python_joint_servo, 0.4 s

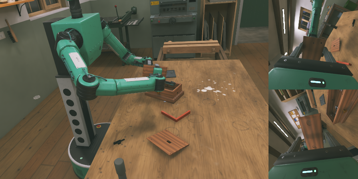R joints 63 50 -81 88 -20 62 0, 571 -138 265, -19 97 -15, -15 -18 -97, 89. L joints 26 21 -50 103 -63 26 -158, 523 -107 267, 19 -97 14, -14 -17 -97, 74. Torso joints 705. Base. Camera 738 -1306 801, -23 85 -48, 97 21 -10
right.servo_j([1.102, 0.878, -1.418, 1.535, -0.351, 1.084, 0.009])
right.gripper.move(0.089)
left.servo_j([0.461, 0.367, -0.865, 1.790, -1.101, 0.461, -2.750])
left.gripper.move(0.074)
torso.move(0.705)
base.move(0.000, 0.000, 0.000)

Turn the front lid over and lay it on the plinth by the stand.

right.servo_j([1.100, 0.882, -1.422, 1.558, -0.356, 1.051, 0.021])
left.servo_j([0.461, 0.366, -0.864, 1.790, -1.101, 0.462, -2.751])
left.gripper.move(0.064)
